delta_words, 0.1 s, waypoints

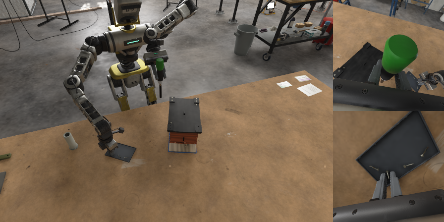R -303 944 626, 0 100 0, 73 0 -68, 10. L -27 565 800, 25 61 -75, -95 0 -32, 29. Base. Camera 960, 0 71 71, 100 0 0

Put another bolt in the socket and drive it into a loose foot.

R left 1 down 1 tipaway 0 L right 1 up 1 away 1 tipaway 0 close 29 B500500500
